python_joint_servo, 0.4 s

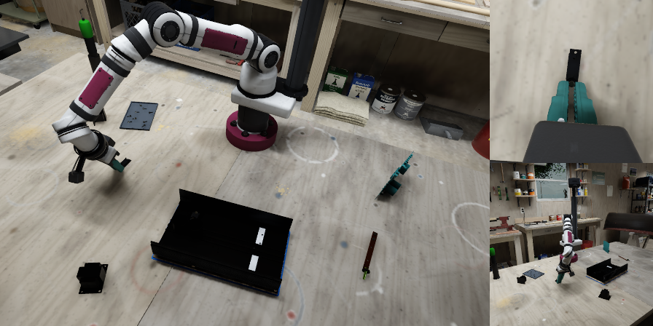R joints 32 60 74 -40 77 138, 323 -284 778, -41 -9 -91, -1 100 -9, 6. Camera 760 214 1432, -67 -20 -72, -36 93 8
arm.servo_j([0.555, 1.052, 1.288, -0.706, 1.349, 2.401])
arm.gripper.move(0.006)

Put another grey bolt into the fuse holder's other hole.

arm.servo_j([0.556, 1.052, 1.290, -0.706, 1.348, 2.402])
arm.gripper.move(0.021)
